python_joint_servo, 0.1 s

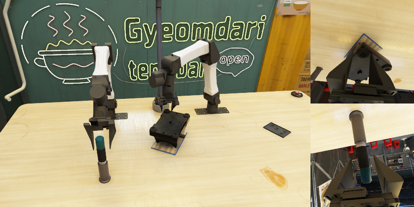R joints 0 0 114 11 90 0, 501 -302 144, 81 0 -58, 0 100 0, 60. L joints 61 14 88 73 98 57, 210 0 121, 16 -2 -99, 6 100 -1, 48. Camera 1266 -185 761, -86 10 -49, 12 99 1
right.servo_j([-0.003, 0.001, 1.994, 0.200, 1.572, -0.005])
right.gripper.move(0.060)
left.servo_j([1.064, 0.240, 1.538, 1.266, 1.703, 1.000])
left.gripper.move(0.048)

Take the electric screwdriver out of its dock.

right.servo_j([-0.004, 0.052, 1.960, 0.181, 1.572, -0.005])
left.servo_j([1.064, 0.187, 1.535, 1.266, 1.703, 1.000])
